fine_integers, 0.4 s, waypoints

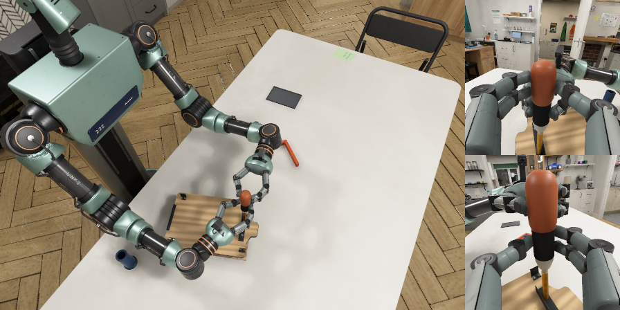R 620 -25 206, 18 98 -3, 98 -18 -1, 22, tips 0 -19 144, 12 21 147, -12 20 147. L 623 -9 252, 15 -99 1, -99 -15 2, 26, tips 0 23 144, 12 -21 146, -12 -21 146. Base. Camera 833 -365 1088, -32 46 -83, 86 51 -5
62029,-2530,20573,-13686,-11296,-13179,2223,0,-1878,14427,1152,2074,14669,-1151,2036,14711,62282,-934,25173,13276,-11083,13071,2644,0,2271,14446,1152,-2090,14599,-1152,-2077,14576,0,0,0

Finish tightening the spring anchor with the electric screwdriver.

62059,-2498,20628,-13719,-11278,-13184,748,0,1137,12786,1151,-824,13366,-1151,-1058,13314,62306,-873,25230,13256,-11120,13019,1196,0,-942,12797,1152,329,13646,-1152,297,13616,5,2,2
